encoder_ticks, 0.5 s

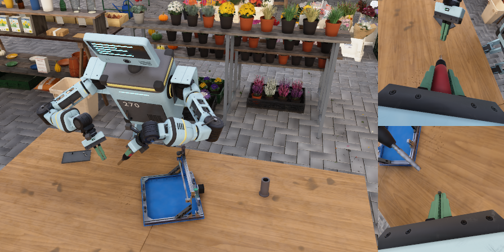R joints 86 45 -65 127 -113 70 31, 435 -76 79, 18 51 -84, 72 -66 -24, 3. L joints 105 42 -65 97 114 -82 124, 495 112 194, -21 -62 -76, -94 33 -1, 31. Torso joints 360. Base. Camera 1747 778 1190, -81 -25 -53, -28 96 -2
3021,2555,1304,3492,759,2845,2402,3,3242,2527,1310,3156,3349,1110,3464,31,360,0,0,2048

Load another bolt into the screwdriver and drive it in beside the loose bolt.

3037,2471,1246,3429,696,2758,2142,0,3241,2527,1310,3156,3351,1110,3464,0,361,0,0,2048
